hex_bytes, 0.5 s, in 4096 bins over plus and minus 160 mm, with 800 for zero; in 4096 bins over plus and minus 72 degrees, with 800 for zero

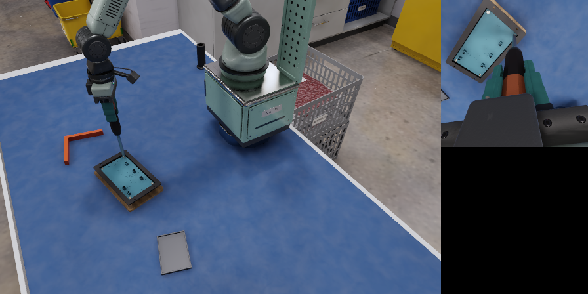R -323 636 812, -1 100 0, -9 0 100, 27. Camera 1602, 0 69 72, 100 0 0

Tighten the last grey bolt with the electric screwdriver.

80B7F983D800800800FFF
